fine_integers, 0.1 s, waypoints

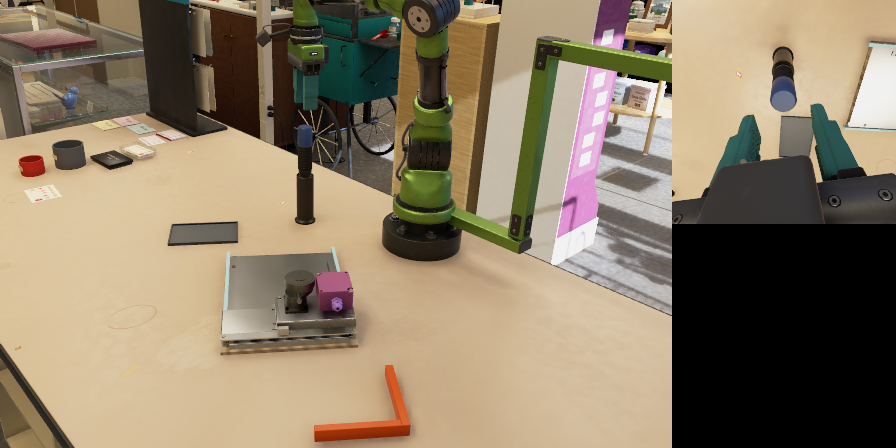R 122 -246 283, 0 0 -100, 34 94 0, 49. Camera 991 820 658, -60 -67 -44, -75 66 2
12208,-24560,28336,-5450,-30932,41,4851

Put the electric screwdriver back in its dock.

done
